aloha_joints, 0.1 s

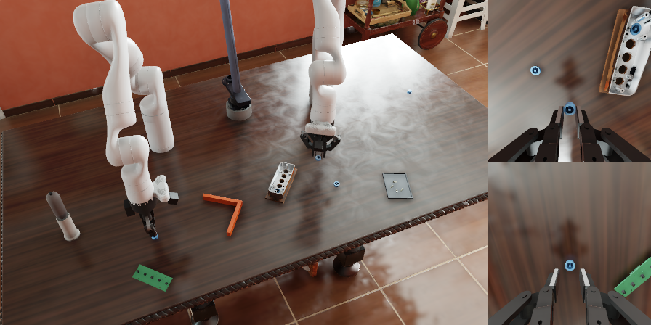R joints -22 37 -8 109 7 35 94, 469 -452 59, 0 0 -100, 99 -11 0, 30. L joints 35 30 9 113 -7 38 11, 410 134 92, 0 0 -100, -56 -83 0, 18. Camera 1359 -447 1132, -68 23 -70, 36 93 -4
[0.616, 0.523, 0.150, 1.969, -0.122, 0.658, 0.200, 0.21, -0.388, 0.638, -0.132, 1.899, 0.128, 0.613, 1.638, 0.35]

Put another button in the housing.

[0.728, 0.541, 0.130, 1.915, -0.105, 0.692, 0.123, 0.15, -0.389, 0.638, -0.132, 1.899, 0.128, 0.613, 1.638, 0.35]
